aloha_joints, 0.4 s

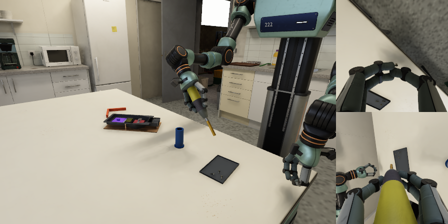R joints 31 -2 66 38 -94 95, 583 -67 990, 1 64 -77, 0 -77 -64, 28, tips 0 -24 145, 12 21 146, -12 22 146. L joints 18 6 63 12 -81 -143, 506 264 811, 0 -13 -99, 76 64 -8, 0, tips 0 4 129, 12 -3 130, -12 -2 129. Torso joints 868. Base. Camera 1113 387 1221, -59 -73 -35, -78 63 0
[0.318, 0.100, 1.096, 0.206, -1.416, -2.500, 0.00, 0.000, 0.004, 0.129, 0.012, -0.003, 0.130, -0.012, -0.002, 0.129, 0.548, -0.032, 1.148, 0.671, -1.646, 1.665, 0.22, 0.000, -0.024, 0.145, 0.012, 0.021, 0.146, -0.012, 0.022, 0.146, 0.868, 0.000, 0.000, 0.000]

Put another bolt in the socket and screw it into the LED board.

[0.319, 0.100, 1.095, 0.206, -1.416, -2.499, 0.00, 0.000, 0.000, 0.126, 0.012, 0.001, 0.128, -0.012, 0.001, 0.128, 0.549, -0.032, 1.152, 0.669, -1.649, 1.667, 0.11, 0.000, -0.002, 0.137, 0.012, 0.001, 0.137, -0.012, 0.004, 0.139, 0.868, 0.051, -0.072, 0.001]
